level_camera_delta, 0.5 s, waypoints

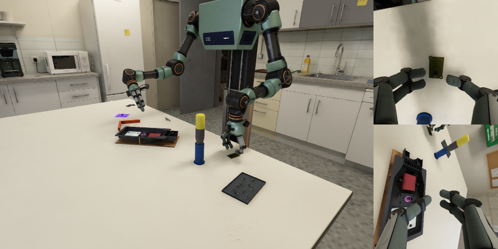R -233 284 1025, 42 56 -72, -3 -78 -62, 15, tips 0 -17 145, 12 16 146, -12 15 146. L 208 433 825, 1 100 2, 47 1 -88, 35, tips 0 27 130, 12 -25 131, -12 -25 131. Base. Camera 1221, 0 35 94, 100 0 0

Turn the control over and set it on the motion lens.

R502467492466483520501t500500500i500500500m500500500 L500500500500500500499t500499500i500500500m500500500 B500500500
